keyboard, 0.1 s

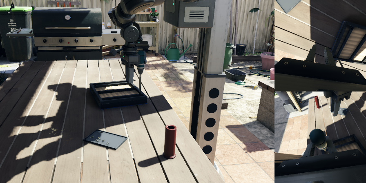R 23 321 1344, 17 63 -76, -98 0 -22, 36. L -30 362 1160, 0 100 0, -35 0 94, 28. Base. Camera 543, 1 34 94, 100 -2 0

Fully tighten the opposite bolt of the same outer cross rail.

R> x36
